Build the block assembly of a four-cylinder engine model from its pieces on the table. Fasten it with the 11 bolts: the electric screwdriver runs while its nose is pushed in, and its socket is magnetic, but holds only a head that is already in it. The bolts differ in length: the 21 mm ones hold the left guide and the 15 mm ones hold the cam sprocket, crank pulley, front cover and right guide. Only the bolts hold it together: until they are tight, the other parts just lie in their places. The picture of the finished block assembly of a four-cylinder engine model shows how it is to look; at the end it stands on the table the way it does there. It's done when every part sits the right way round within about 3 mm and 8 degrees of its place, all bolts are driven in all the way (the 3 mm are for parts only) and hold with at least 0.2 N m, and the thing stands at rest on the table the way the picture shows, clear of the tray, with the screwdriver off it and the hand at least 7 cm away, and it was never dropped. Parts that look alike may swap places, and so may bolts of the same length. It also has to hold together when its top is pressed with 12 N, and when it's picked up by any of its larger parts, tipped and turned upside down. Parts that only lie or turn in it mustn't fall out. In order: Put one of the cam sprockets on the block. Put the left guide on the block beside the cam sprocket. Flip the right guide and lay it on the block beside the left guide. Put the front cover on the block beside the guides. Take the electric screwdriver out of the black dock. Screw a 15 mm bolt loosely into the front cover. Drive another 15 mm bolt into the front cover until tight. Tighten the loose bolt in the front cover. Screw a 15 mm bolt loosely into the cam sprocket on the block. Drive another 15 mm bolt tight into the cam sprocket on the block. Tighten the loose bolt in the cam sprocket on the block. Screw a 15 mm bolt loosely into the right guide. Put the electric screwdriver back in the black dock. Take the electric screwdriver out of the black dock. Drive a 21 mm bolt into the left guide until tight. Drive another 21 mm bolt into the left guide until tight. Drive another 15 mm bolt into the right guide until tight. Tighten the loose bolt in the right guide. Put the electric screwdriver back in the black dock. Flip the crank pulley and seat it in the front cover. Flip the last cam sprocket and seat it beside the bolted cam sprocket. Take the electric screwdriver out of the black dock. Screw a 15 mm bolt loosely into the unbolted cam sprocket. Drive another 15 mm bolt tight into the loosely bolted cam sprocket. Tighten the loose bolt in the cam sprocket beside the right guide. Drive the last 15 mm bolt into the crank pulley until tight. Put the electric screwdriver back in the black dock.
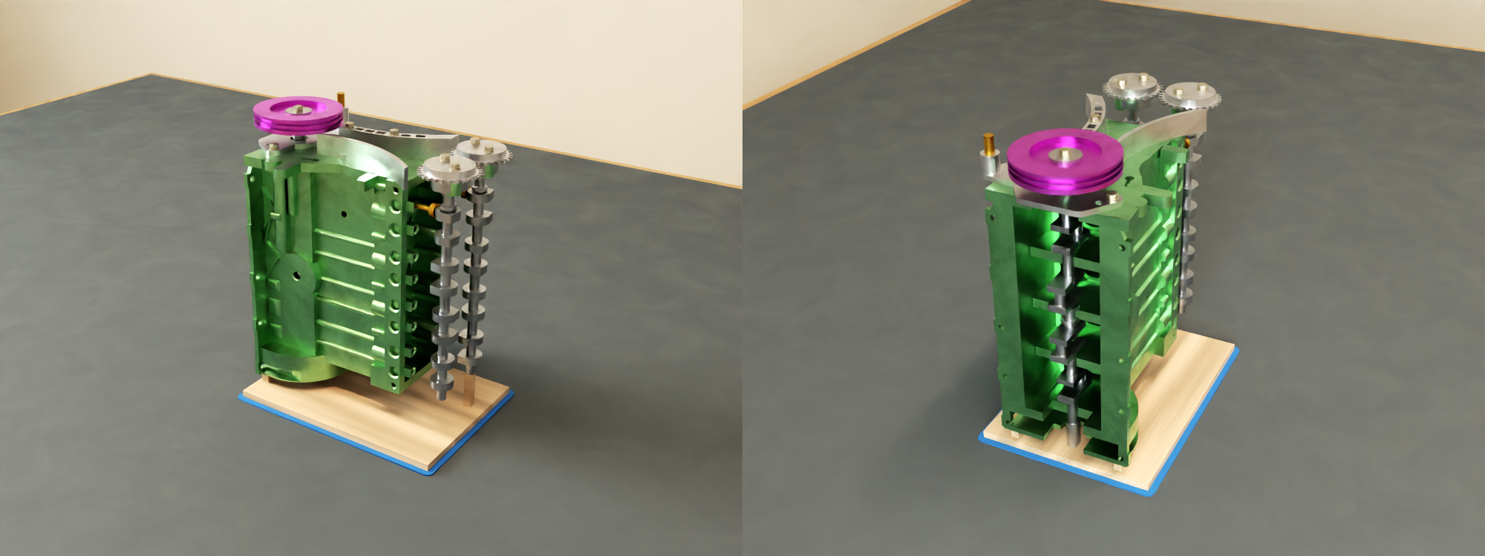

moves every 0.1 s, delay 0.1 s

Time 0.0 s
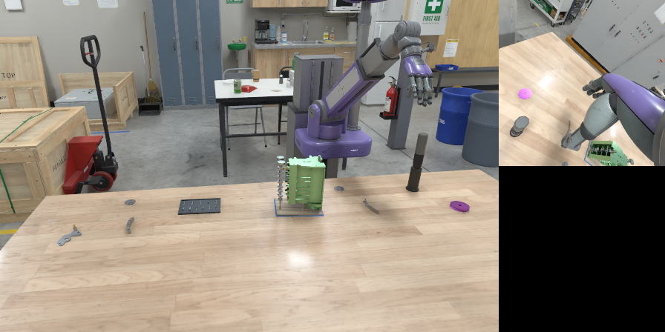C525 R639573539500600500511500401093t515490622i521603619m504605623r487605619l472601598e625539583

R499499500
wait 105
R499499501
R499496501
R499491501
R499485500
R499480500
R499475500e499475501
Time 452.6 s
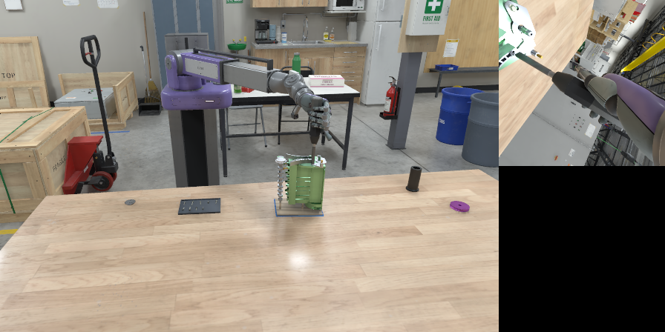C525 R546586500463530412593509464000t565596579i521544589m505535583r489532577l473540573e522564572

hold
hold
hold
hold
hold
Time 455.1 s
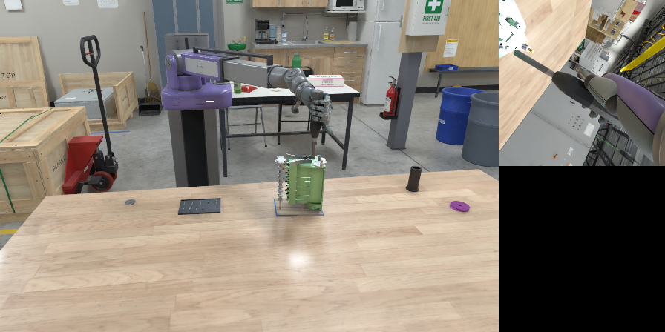C525 R546581500463529412593509464000t566596579i521544589m505535583r489532577l473539573e522560572

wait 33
R499493501
R499485502
R500481509501503500500
R501481519502506500500
R506488528502509500500
R510495533501511500500
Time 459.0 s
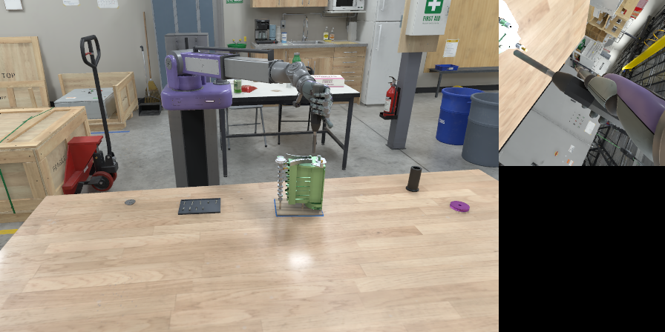C525 R546575505458530414591510459000t566596579i521544589m505535583r489532577l473539573e526554578

R512504529500510500500
R511511520499507499500
R507514510499504499500
R502514504500502500500
R499509502
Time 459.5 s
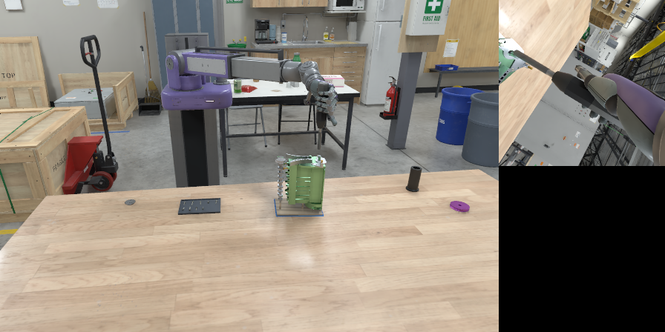C525 R551579515448529420585509448000t566596579i521544589m505535583r489532577l473539573e534559585

hold
hold
hold
hold
hold
R499498501
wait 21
R499498501
R498499501
R498500502
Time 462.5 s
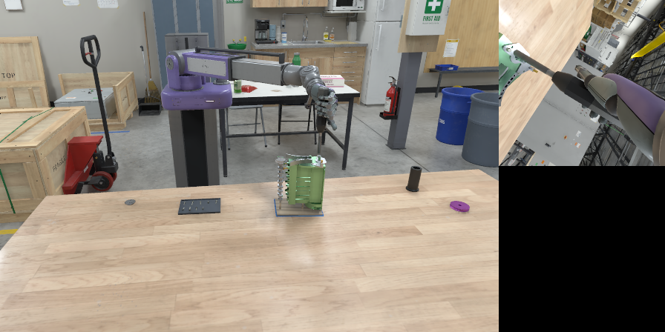C525 R551581515448530420585509448000t566596579i521544589m505535583r489532577l473539573e534560585

R497500502
R498500501
R498500501
R499500501
R499500501
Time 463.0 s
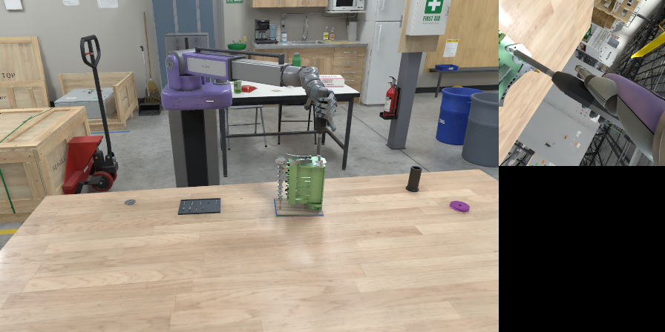C525 R551582515448530420585509448000t566596579i521544589m505535583r489532577l473539573e534561585

R499500501
hold
hold
R499499501
hold
R499499502
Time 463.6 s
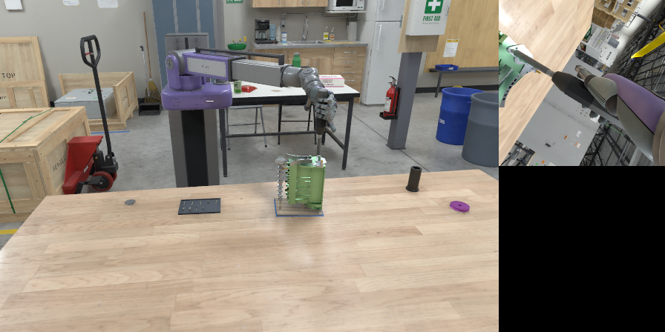C525 R551583515448530420585509448000t566596579i521544589m505535583r489532577l473539573e534562585

R499499502
R499500502
R499500501
hold
R499498501
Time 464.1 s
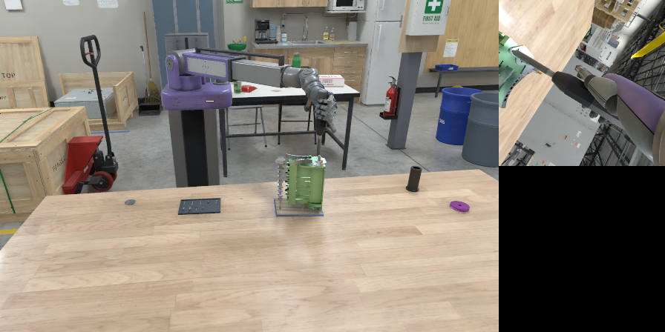C525 R551584515448530420585509448000t566596579i521544589m505535583r489532577l473539573e534562586

hold
hold
hold
hold
hold
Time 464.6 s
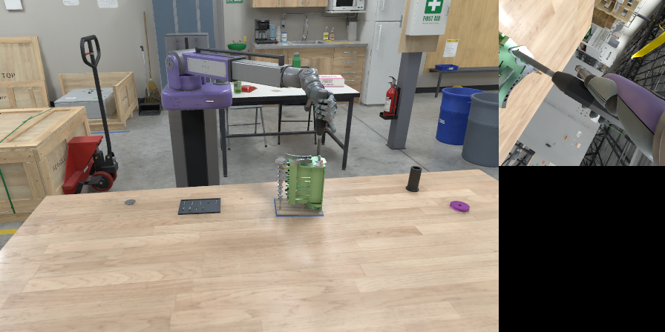C525 R551584515448530420585509448000t566596579i521544589m505535583r489532577l473539573e534562586

hold
hold
hold
R499499501
R498500501
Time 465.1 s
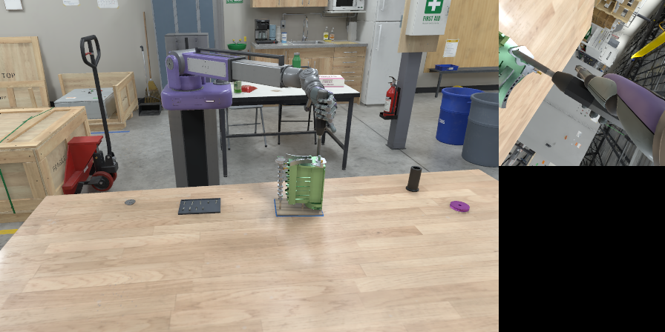C525 R551584515448530420585509448000t566596579i521544589m505535583r489532577l473539573e534562586

hold
R498501501
hold
R499501500
R499501500
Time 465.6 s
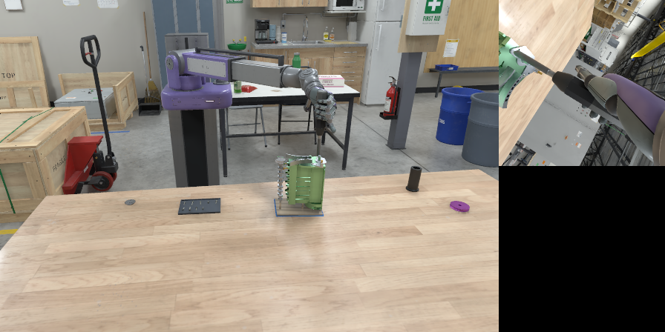C525 R550584515448530420585509448000t565596579i521544589m505535583r489532577l473539573e534562585

hold
R499501500
hold
hold
hold
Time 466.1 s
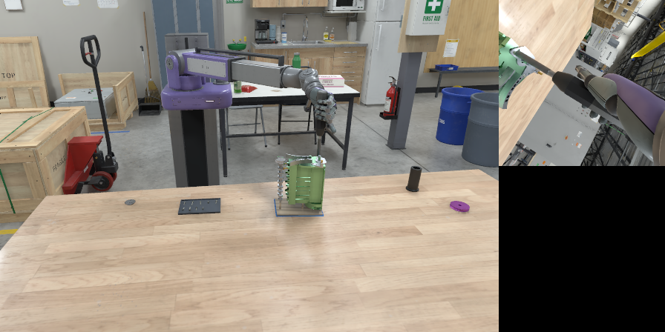C525 R551584515448530420585509448000t565596579i521544589m505535583r489532577l473539573e534563585

R499501501
hold
R499502501
Rl500499498
hold
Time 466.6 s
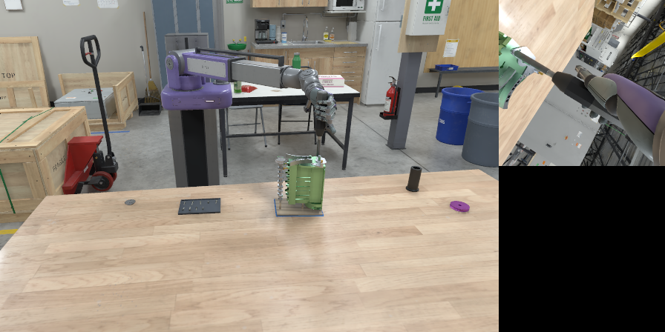C525 R551585515448530420585509448000t565596579i521544589m505535583r489532577l473539573e534563585

hold
R499500501
hold
hold
R499501501
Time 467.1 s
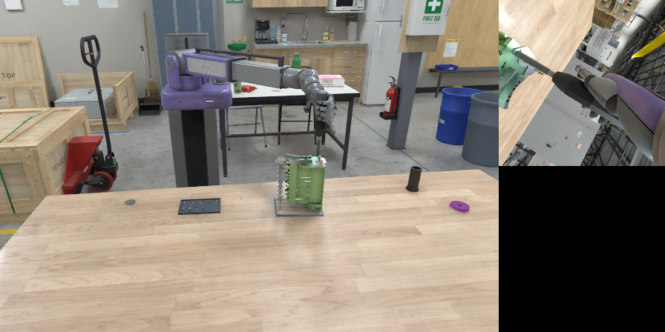C525 R550585515448530420585509448000t565596579i521544589m505535583r489532577l473539573e534563585

hold
hold
hold
hold
hold
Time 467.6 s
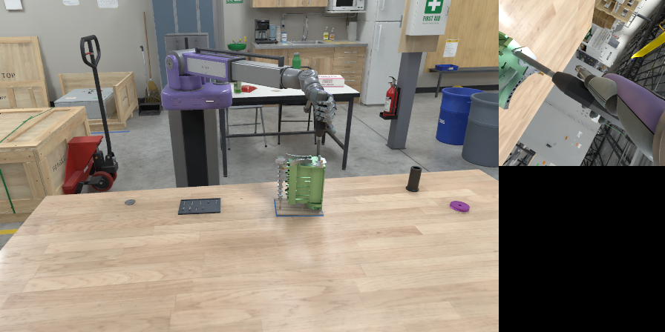C525 R550585515448530420585509448000t565596579i521544589m505535583r489532577l473539573e534563585

hold
hold
hold
hold
hold
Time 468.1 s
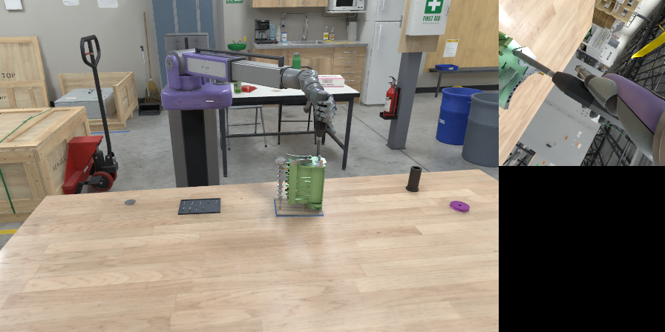C525 R550585515448530420585509448000t565596579i521544589m505535583r489532577l473539573e534563585

hold
hold
hold
hold
hold
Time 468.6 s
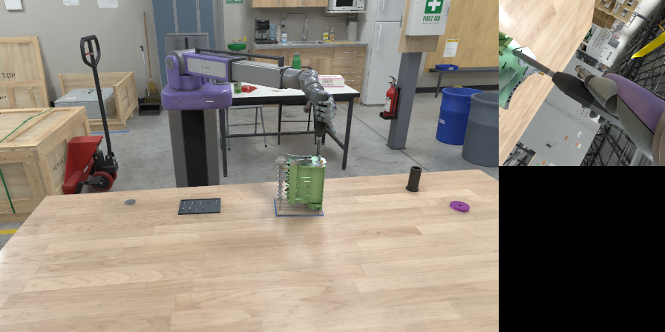C525 R550585515448530420585509448000t565596579i521544589m505535583r489532577l473539573e534563585

R499501500
hold
hold
R499501501
hold
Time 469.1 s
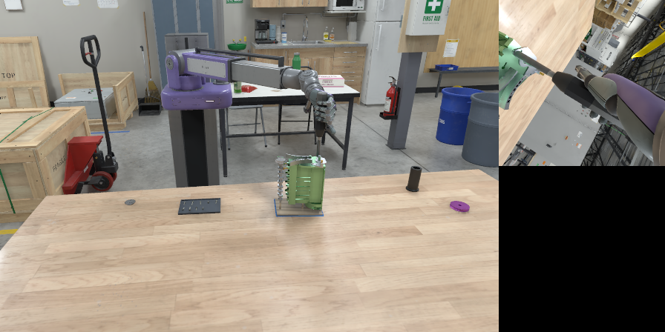C525 R550585515448530420585509448000t565596579i521544589m505535583r489532577l473539573e534564585

R499501501
R499502501
hold
R500501500
R500501500
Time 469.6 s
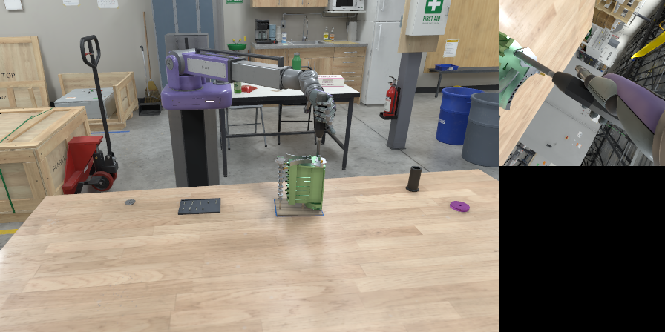C525 R550586515448530420585509448000t565596579i521544589m505535583r489532577l473539573e534564585

hold
hold
hold
hold
hold
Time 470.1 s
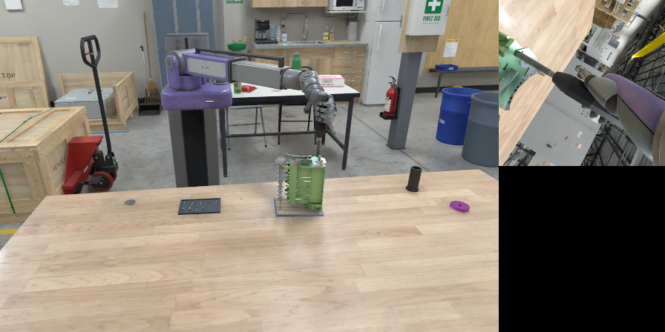C525 R551586515448530420585509448000t565596579i521544589m505535583r489532577l473539573e534564585

hold
hold
hold
Rr500499495
hold
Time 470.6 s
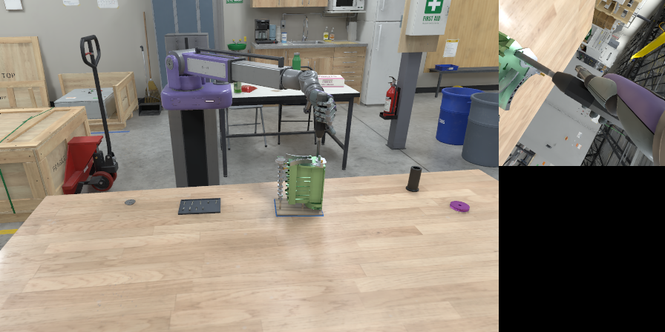C525 R551586515448530420585509449000t565596579i521544589m505535583r489532577l473539573e534564585

hold
hold
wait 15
R499498500
R499496500
R499495501
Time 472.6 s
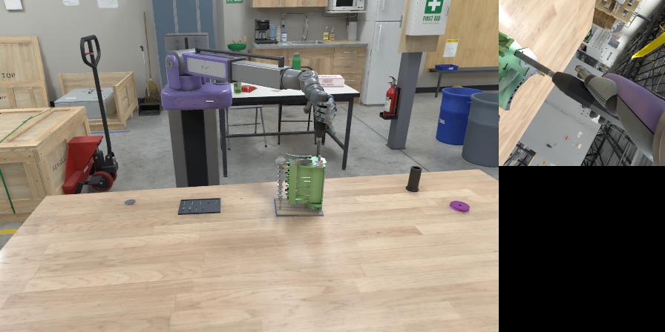C525 R551585515448530420585509448000t565596579i521544589m505535583r489531577l473539573e534563585

R499495501
R499493501
R498491501
R498490502
R499492501
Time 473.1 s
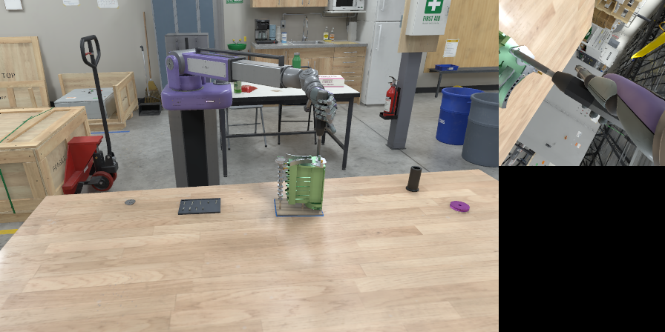C525 R551583515448530420585509448000t566596579i521544589m505535583r489531577l473539573e534562585

R499492501
R499493501
R498494501
hold
R499497501
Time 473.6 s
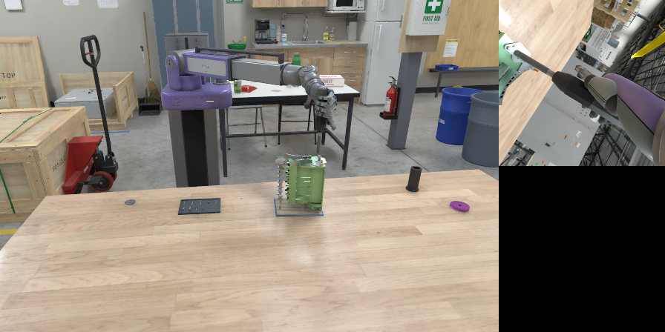C525 R550581515448530420585509448000t566596579i521544589m505535583r489531577l473539573e534560585

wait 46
R499497501
R499490501
R497483502501501499500
R486483505504505498500
R473489509507509497500
